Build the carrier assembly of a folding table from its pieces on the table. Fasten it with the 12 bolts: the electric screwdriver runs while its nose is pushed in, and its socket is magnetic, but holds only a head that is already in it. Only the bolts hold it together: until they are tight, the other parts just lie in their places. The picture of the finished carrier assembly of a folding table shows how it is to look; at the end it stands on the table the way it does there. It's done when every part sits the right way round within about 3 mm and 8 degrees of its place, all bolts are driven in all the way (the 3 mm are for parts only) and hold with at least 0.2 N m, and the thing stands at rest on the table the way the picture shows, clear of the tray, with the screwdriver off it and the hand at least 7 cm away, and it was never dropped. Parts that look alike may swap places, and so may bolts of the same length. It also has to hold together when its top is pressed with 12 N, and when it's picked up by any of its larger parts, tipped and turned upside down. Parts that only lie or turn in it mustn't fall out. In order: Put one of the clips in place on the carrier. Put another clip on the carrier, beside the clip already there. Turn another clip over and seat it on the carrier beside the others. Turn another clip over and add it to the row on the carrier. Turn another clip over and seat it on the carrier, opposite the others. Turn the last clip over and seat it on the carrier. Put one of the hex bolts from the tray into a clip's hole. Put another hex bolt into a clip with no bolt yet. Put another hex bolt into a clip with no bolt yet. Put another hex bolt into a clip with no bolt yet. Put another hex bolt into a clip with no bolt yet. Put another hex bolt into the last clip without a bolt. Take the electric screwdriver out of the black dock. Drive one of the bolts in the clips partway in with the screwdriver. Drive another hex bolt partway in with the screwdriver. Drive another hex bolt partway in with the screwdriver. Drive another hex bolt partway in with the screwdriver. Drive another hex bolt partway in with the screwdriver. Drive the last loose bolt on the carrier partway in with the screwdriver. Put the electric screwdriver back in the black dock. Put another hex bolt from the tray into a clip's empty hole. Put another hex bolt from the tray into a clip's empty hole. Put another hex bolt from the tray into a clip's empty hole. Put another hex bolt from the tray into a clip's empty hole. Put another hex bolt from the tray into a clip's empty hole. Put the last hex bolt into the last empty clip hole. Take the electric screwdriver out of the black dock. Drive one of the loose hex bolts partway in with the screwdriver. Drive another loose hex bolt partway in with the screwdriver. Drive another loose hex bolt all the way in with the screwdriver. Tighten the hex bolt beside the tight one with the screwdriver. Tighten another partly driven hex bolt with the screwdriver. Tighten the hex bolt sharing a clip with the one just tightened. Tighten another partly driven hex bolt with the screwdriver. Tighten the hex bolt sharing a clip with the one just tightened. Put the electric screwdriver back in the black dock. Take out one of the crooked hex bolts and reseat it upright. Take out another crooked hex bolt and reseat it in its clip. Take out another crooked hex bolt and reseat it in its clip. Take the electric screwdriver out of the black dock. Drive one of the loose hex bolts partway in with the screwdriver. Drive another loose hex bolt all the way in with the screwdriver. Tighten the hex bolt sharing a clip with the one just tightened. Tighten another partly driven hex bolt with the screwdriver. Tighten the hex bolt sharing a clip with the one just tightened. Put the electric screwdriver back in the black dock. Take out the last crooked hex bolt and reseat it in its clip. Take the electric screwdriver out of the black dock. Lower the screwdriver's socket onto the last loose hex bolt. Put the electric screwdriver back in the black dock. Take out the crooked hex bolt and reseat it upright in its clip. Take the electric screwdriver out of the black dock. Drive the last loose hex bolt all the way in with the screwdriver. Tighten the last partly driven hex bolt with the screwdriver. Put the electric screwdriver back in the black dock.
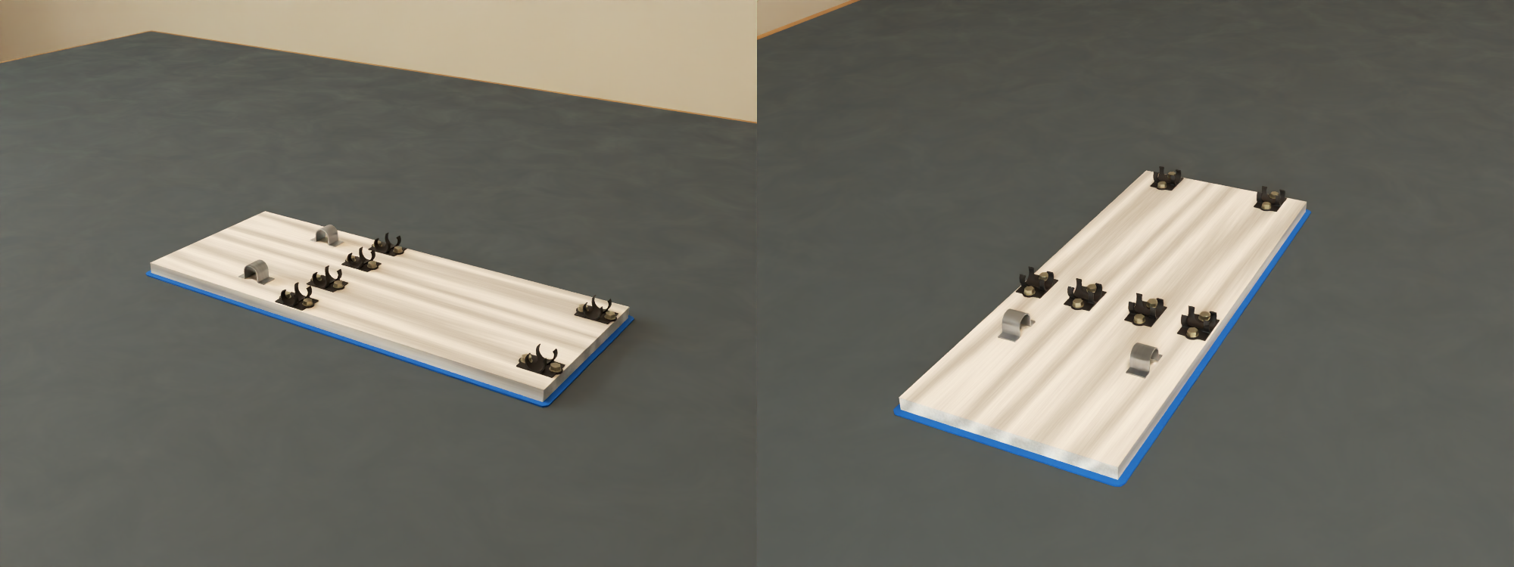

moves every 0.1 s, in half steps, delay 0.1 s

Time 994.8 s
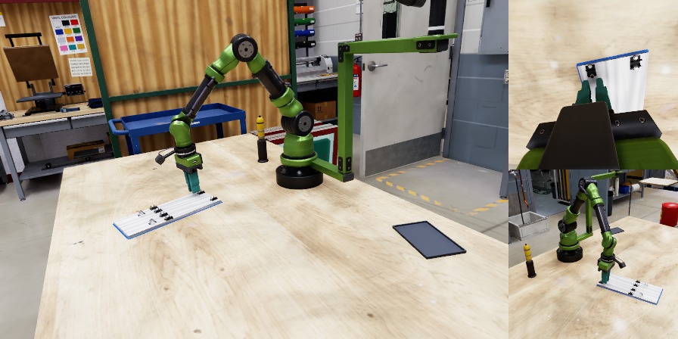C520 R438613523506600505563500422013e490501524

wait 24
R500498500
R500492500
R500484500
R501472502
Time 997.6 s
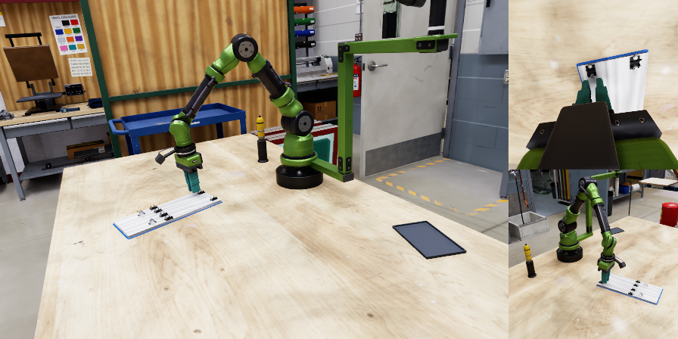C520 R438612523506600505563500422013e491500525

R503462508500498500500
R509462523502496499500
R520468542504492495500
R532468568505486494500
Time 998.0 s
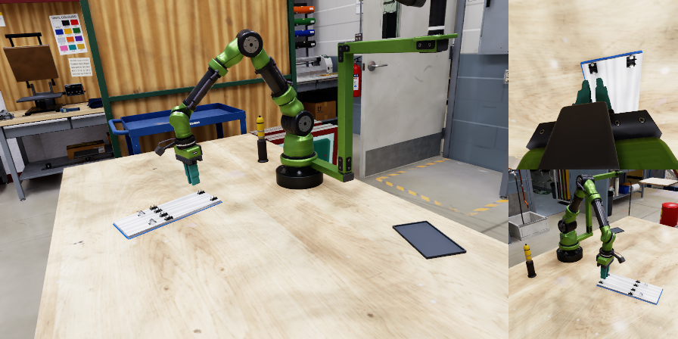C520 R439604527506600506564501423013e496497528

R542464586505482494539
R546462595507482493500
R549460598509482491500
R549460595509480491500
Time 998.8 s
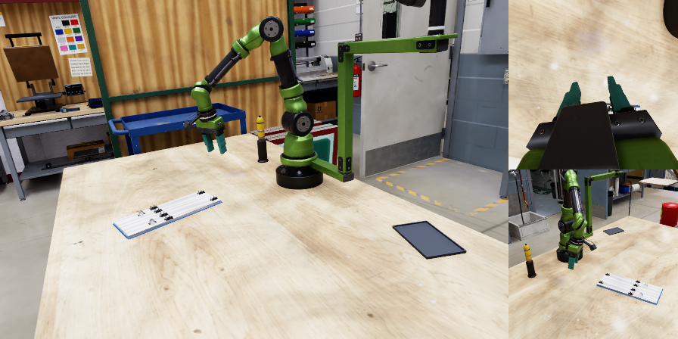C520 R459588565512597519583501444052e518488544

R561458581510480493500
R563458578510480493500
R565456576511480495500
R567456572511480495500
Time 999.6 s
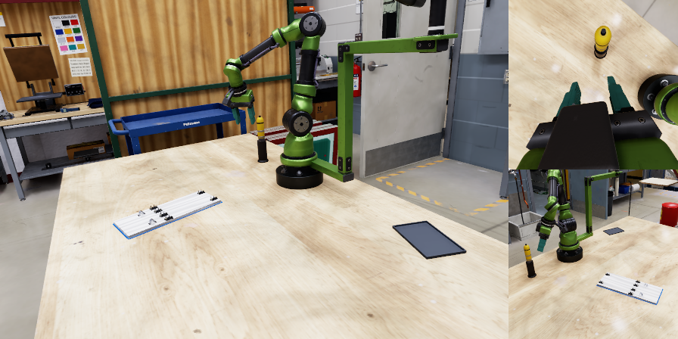C520 R488569596510593536595501470052e554491552

R548474542508486497500
R532492531506492498500
R517508520503496498500
R505512511
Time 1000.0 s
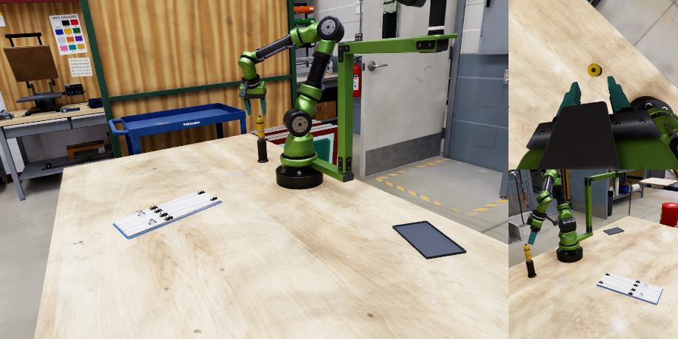C520 R497566604509591541598501478052e561494551

R502510506
R502506503
hold
R500500500
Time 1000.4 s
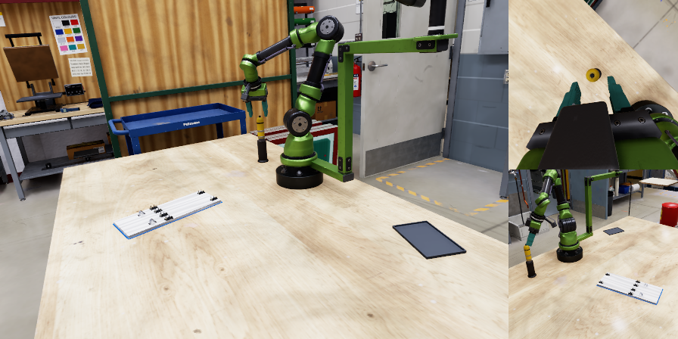C520 R497568605509591541598500479052e560494551

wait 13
R500502500
R500506503
R501514504
R503524510
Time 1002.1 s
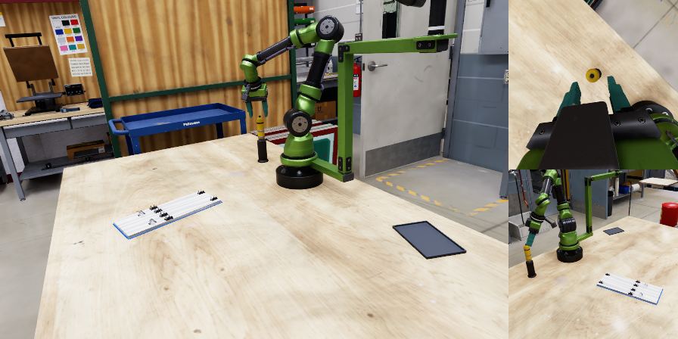C520 R497568606509591541598500479052e560493551

R503534515
R504542519
R504542519
R503536518
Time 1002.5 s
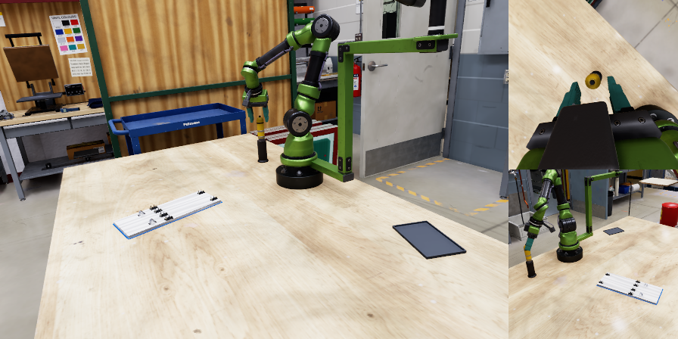C520 R498576609509591541598500479052e554491552

R502530513
R503528510
R503526510
R502526513
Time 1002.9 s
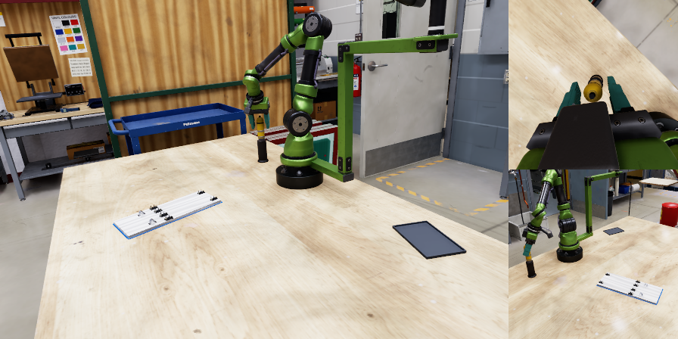C520 R499583612509591541598500478052e548490552

R501524512
R501518509
R502512506
R502508503
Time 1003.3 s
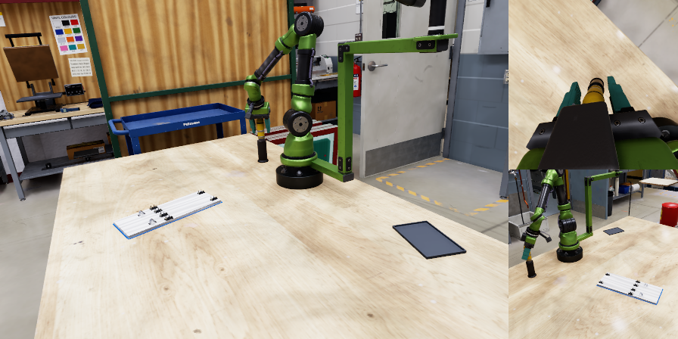C520 R499587614509591541598500479052e542488552

hold
hold
hold
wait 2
Re472494476
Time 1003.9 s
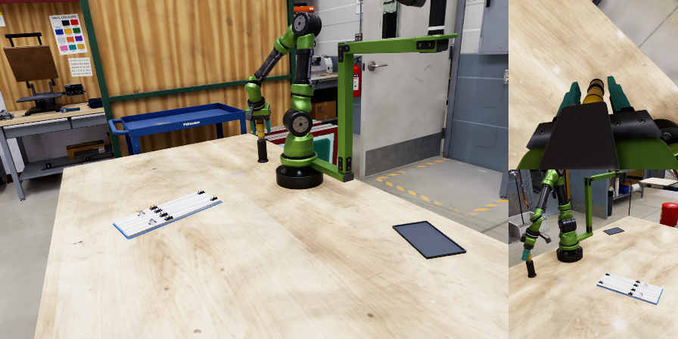C520 R499588615509591541598500479052e541488552

hold
hold
R497500500
hold
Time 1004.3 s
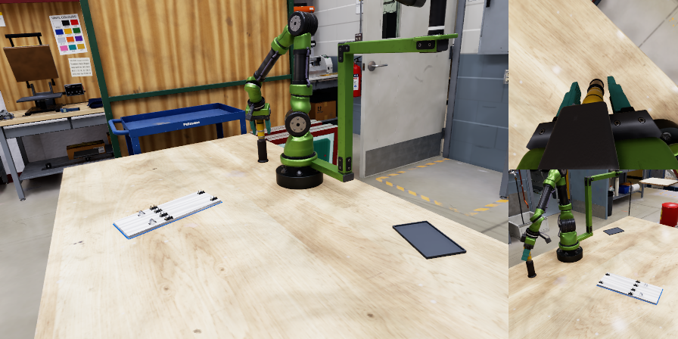C520 R499588615509591541598500479052e538488549

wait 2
R500500500502500499460
R500500500502500499460
R500500500500500500460
hold
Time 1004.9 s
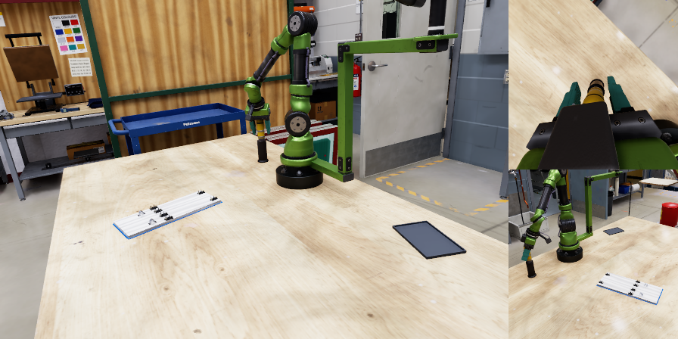C520 R499588615510590542598500479051e538488549

R500500500500500500460
R500500500500500500466
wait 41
R500498500
R500496500
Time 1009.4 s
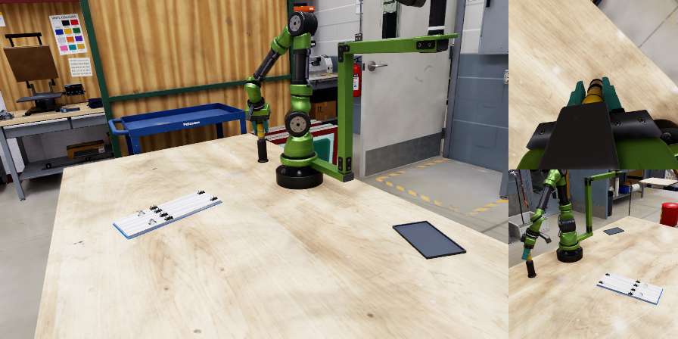C520 R499588615509591541598500479034e538488549

R500488500
R500472500
R500456500
R500444500
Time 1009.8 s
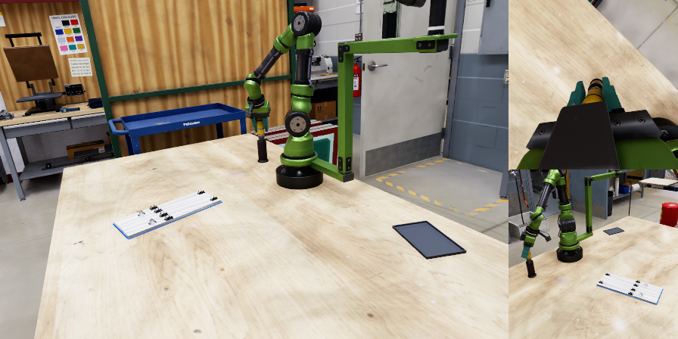C520 R499583614509591541598500479034e543488548

R501438502
R500432503
R498432501
R500432500
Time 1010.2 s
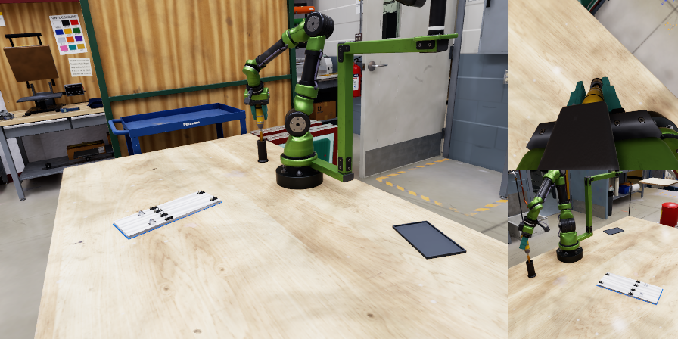C520 R499569615509591541598500479034e552490547

R499434498
R493436497
R481444494500498500500
R463460487500494500500
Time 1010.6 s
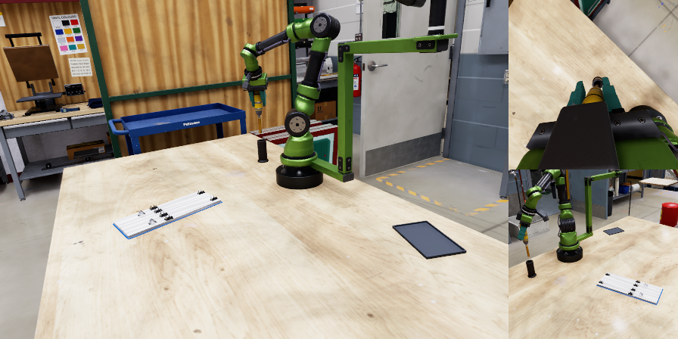C520 R497556614509591541598500479034e555491545

R445478475500488500500
R428496468500484500500
R419508463500484500500
R414516459500484500500
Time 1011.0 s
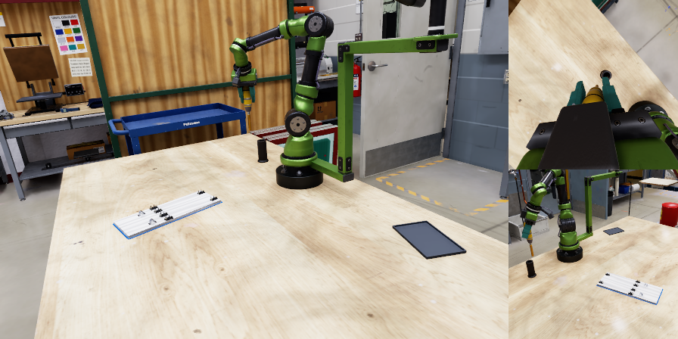C520 R483554608505591542599499489034e548489547

R414516456501482502500
R416516455501482502500
R419516453498482501500
R421518449498482501500
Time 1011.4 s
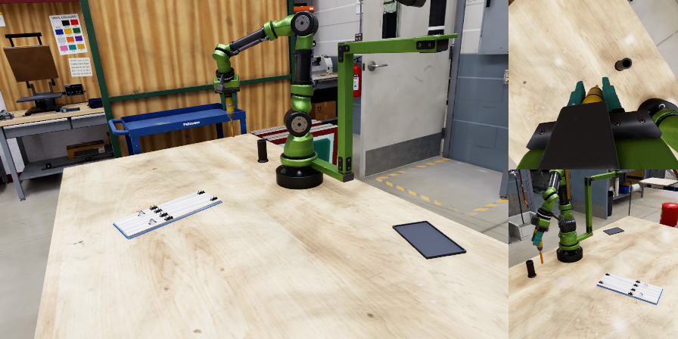C520 R465558598500591542600499502034e537487548

R421516446498482501500
R425516443500482500500
R425516441500482500500
R429516436500482500500
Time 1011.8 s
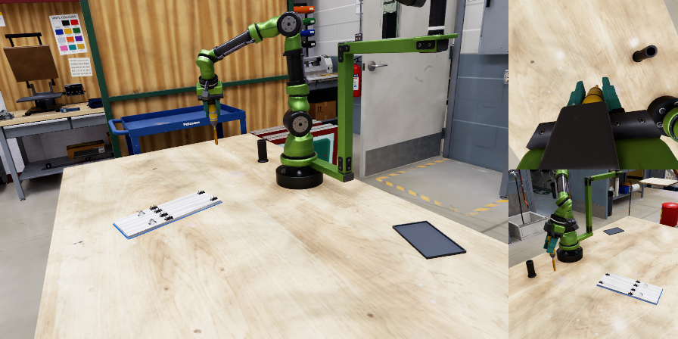C520 R448562586494591542599499515034e525487546

R431516432498482501500
R434516426500482503500
R437516422501484502500
R437516417500484500500
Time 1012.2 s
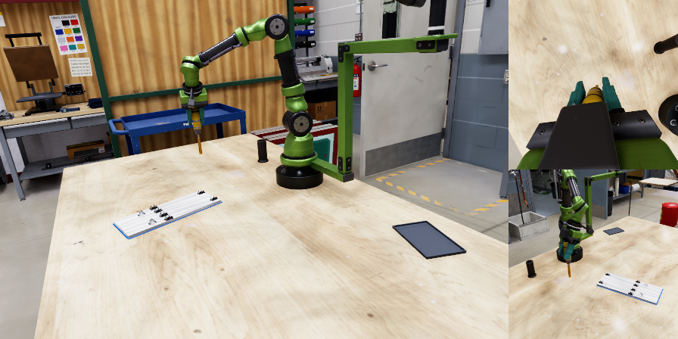C520 R434565570488590541596500527034e515488543

R440514413498482501500
R444514409498482501500
R446514405500482500500
R449514401500482500500
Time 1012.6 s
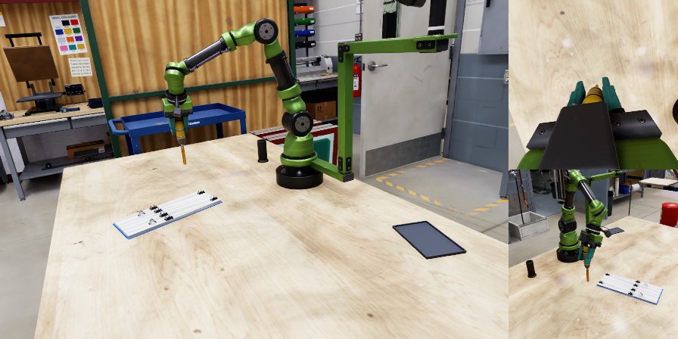C520 R422569551483591539592500540034e505492537

R451516398500482500500
R452516396498482501500
R454518395498482501500
R453516394500482500500
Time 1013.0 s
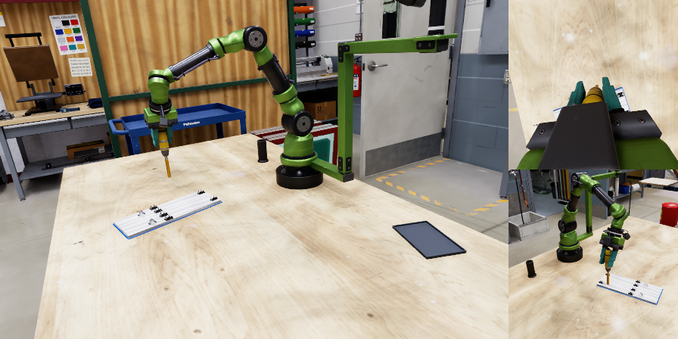C520 R411573528478591536586500551034e495497529

R455516394500484500500
R458514397498484501500
R463514408498486501500
R472516431500488500500
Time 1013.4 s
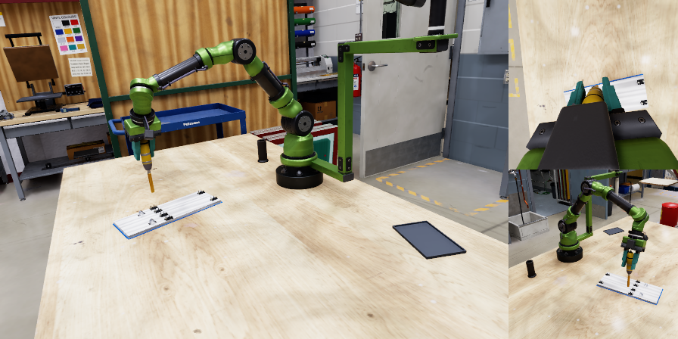C520 R403576507475591533579500561034e486506520

R483522456500492500500
R492528479
R497526492
R498518501
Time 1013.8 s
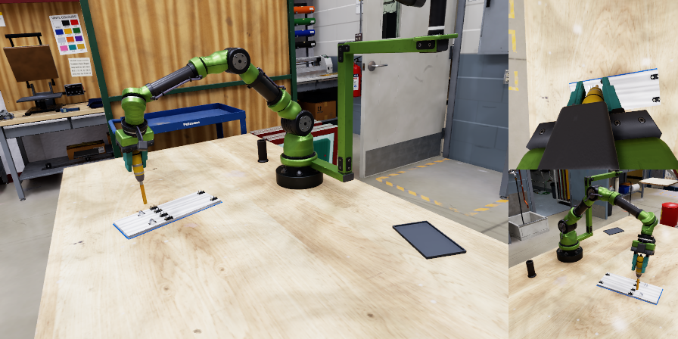C520 R400582500474591532577500563034e482510516

R498510501
hold
hold
hold
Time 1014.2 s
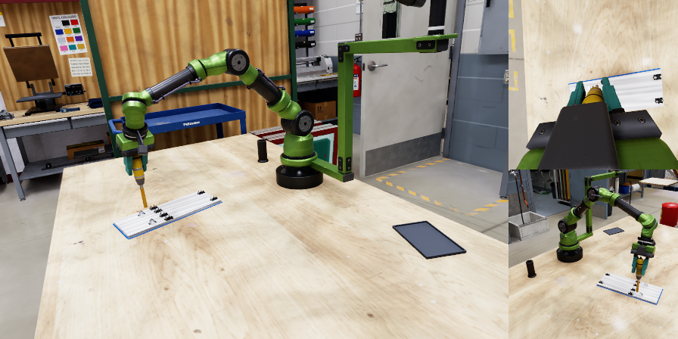C520 R400583501474591532577500563034e482510516

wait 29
R501500502
R502500503
R504500505
R502500503
R502500503
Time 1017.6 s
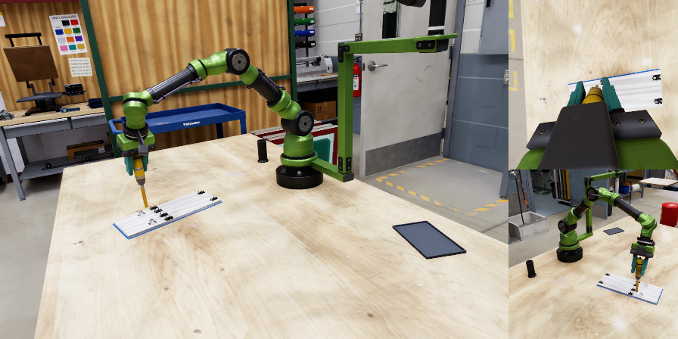C520 R400584501474591532577500563034e482510517

R502500503
R502500506
hold
R502500503
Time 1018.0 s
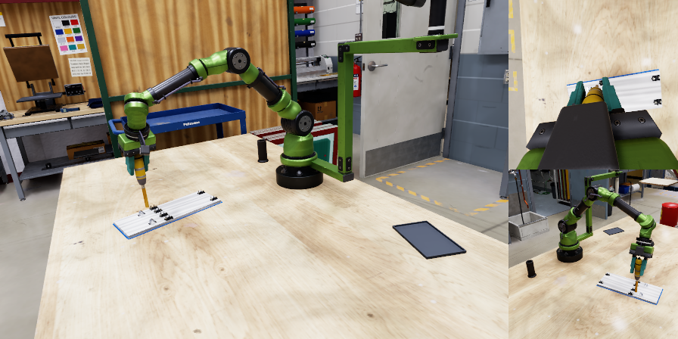C520 R401584502474591532577500563034e483509517

R502500503
R502500503
R502500503
R502500503
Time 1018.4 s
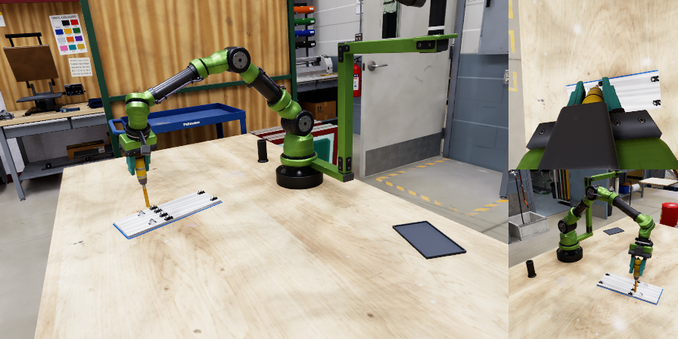C520 R401584503474591532577500563034e483509517

R502500506
R502502506
hold
R502500503
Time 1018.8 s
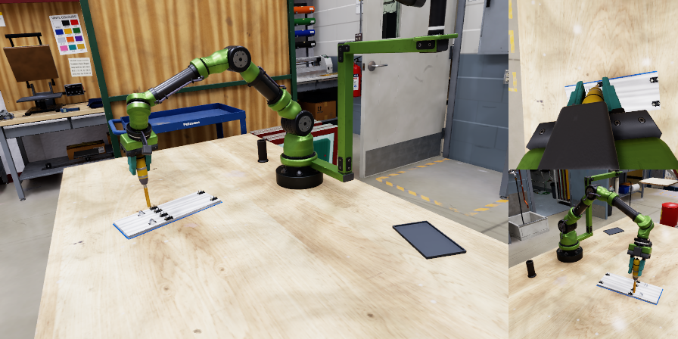C520 R402585504474591532577500563034e483508518

hold
R502500503
R502500503
hold
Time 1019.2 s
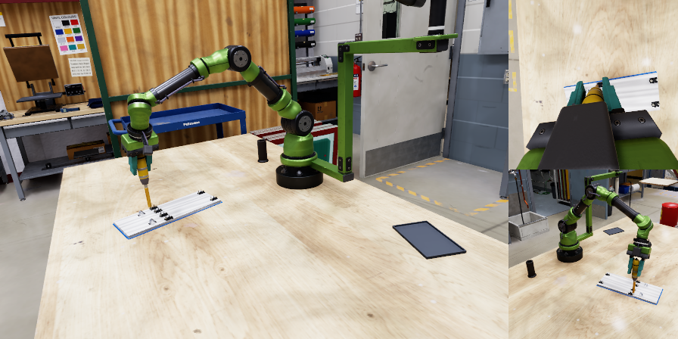C520 R402585505474591532577500563034e484508518

hold
hold
hold
Re515504469
hold
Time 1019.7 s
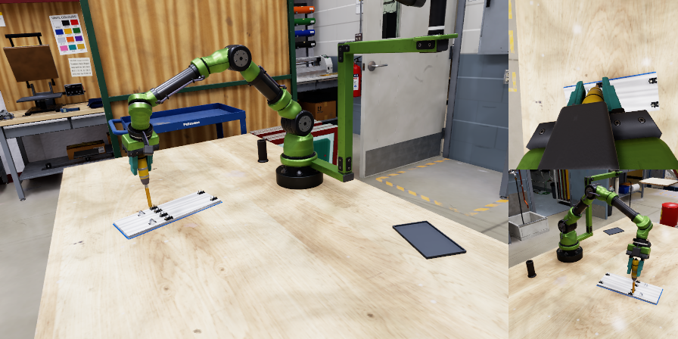C520 R402585505474591532577500563034e485508516

hold
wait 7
R500500500
R500504500
R500506500
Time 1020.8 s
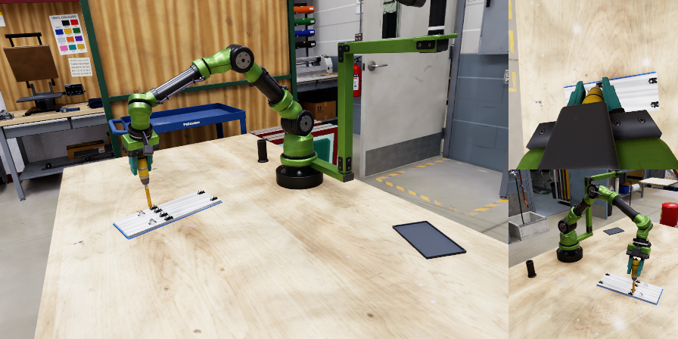C520 R402585505474591532577500563034e486508514

R500506500
R500504500
hold
R502504499
